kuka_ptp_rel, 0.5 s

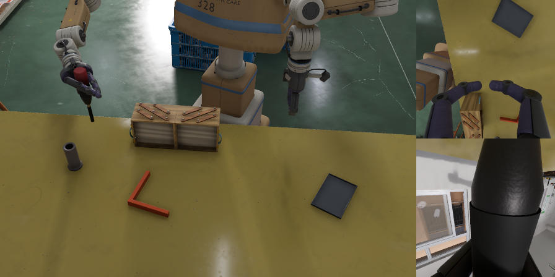R joints 68 47 -82 75 7 23 -13, 628 -193 1060, 64 77 -1, -77 64 2, 0, tips 0 24 142, 0 31 157. L joints 123 46 -112 110 -84 20 -10, 370 330 1002, 0 0 -100, 94 34 0, 12, tips 0 14 130, 0 -14 131. Torso joints 495. Base. Camera 1314 483 1781, -65 -29 -70, -41 91 1

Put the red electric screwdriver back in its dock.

L: GRIP(11.8)
SET_base({forward 6.2, left -18.5, turn_left 1.29})
